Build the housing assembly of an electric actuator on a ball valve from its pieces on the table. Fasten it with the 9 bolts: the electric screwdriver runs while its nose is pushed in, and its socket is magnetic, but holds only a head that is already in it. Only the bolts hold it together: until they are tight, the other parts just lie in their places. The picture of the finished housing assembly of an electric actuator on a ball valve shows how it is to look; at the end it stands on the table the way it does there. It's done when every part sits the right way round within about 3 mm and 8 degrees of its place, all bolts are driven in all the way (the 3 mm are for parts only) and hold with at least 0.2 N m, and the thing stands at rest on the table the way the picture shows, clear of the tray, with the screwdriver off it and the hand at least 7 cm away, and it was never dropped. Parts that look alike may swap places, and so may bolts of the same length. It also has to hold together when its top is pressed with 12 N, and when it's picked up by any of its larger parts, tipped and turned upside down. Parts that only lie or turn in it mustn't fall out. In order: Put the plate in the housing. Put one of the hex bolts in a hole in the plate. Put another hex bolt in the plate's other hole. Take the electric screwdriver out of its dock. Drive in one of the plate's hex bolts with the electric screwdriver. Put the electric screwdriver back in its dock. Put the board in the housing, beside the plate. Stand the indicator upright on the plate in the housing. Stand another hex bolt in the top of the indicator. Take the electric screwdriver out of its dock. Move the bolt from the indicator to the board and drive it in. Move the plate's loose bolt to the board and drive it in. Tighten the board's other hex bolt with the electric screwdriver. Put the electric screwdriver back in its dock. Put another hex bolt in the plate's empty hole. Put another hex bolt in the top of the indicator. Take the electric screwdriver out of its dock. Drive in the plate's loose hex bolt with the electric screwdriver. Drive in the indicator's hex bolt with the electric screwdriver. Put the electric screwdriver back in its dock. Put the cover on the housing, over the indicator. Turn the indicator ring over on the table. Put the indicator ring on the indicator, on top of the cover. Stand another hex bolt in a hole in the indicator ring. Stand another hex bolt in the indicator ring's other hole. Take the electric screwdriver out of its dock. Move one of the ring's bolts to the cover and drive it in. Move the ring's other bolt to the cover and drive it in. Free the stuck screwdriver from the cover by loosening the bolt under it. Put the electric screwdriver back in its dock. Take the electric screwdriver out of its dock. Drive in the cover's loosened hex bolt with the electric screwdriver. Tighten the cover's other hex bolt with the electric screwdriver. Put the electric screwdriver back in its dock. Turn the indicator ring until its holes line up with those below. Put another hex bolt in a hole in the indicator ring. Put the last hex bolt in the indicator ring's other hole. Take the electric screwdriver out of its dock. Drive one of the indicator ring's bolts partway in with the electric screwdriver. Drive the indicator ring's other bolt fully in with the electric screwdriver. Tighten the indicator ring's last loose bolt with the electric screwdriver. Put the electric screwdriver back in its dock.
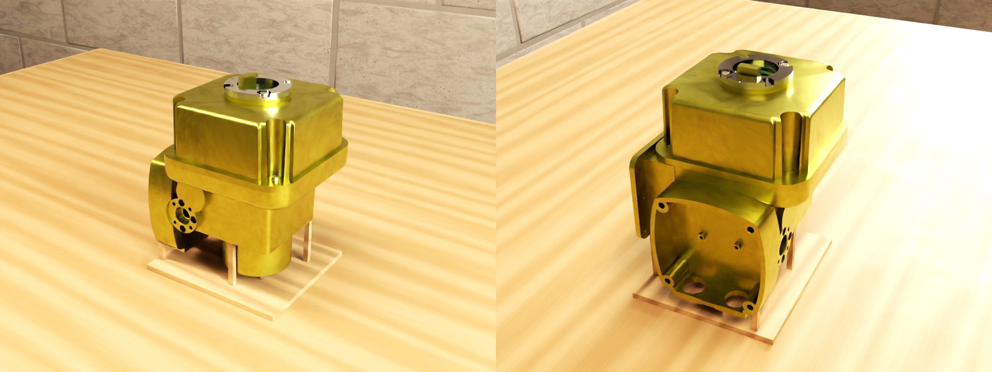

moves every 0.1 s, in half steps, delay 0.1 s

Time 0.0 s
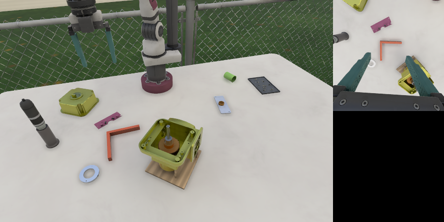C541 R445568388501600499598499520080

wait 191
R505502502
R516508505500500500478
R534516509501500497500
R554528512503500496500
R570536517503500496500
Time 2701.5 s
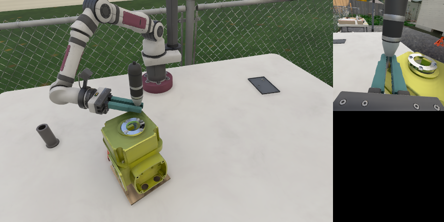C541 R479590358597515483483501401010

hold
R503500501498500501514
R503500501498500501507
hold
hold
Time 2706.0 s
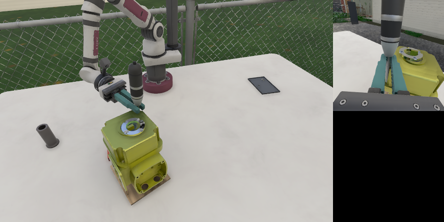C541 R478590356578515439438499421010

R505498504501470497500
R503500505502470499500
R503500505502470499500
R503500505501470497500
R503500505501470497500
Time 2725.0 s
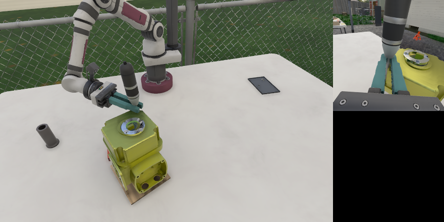C541 R478589357592515463463502407010

R500500500496470502500
R500500500496472502500
R499500498
R498500496496496500500
hold
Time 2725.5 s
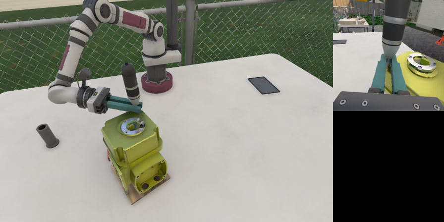C541 R478589358598515484483502401010

hold
hold
hold
hold
hold
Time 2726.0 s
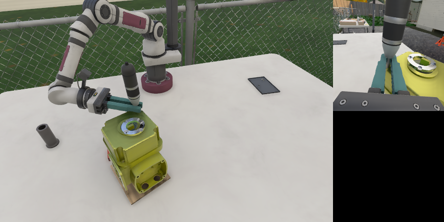C541 R478589358598514484483502401010

hold
hold
hold
hold
R496500497495500503500
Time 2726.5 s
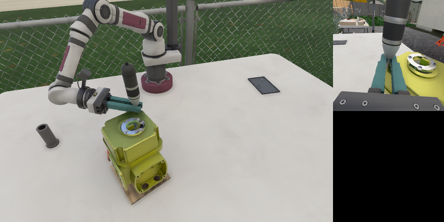C541 R478589358598514484483502401010

hold
hold
hold
hold
hold
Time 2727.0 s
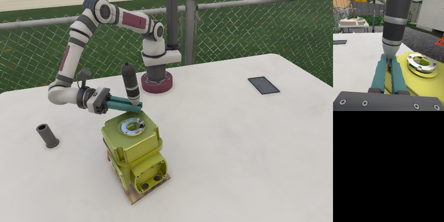C541 R478589358598514484483502401010

hold
hold
hold
hold
hold
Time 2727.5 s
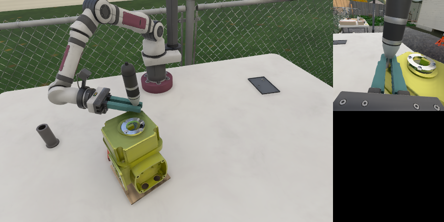C541 R478589358598514484483502401010

hold
hold
hold
hold
hold
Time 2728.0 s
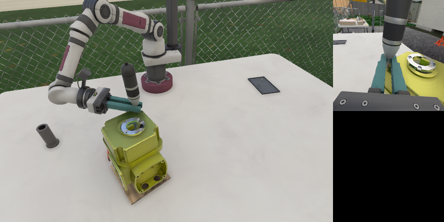C541 R478589358598515484483502401010

hold
hold
hold
hold
hold
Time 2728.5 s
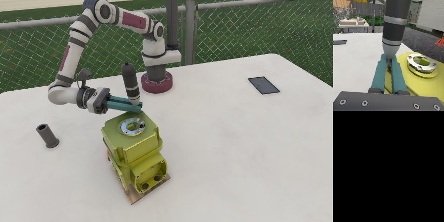C541 R478589358598514484484502401010

hold
hold
hold
hold
hold
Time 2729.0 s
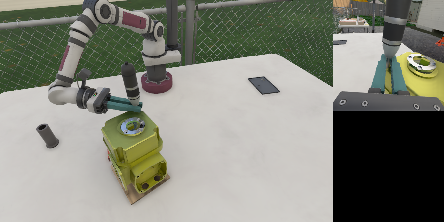C541 R478589358598514484484502401010

hold
hold
hold
hold
hold
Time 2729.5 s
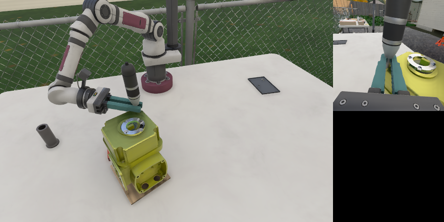C541 R478589358598514484484502401010

hold
hold
hold
hold
hold
